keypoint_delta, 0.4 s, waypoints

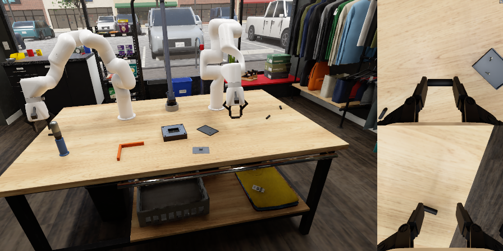R -877 551 1126, 8 98 -21, -91 -1 -41, 60. L 254 515 1155, 4 96 -26, -99 7 9, 48. Camera 629, -2 45 89, 100 4 0

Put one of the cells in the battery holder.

R524515561491495449477496506 L368498485504506544477503490
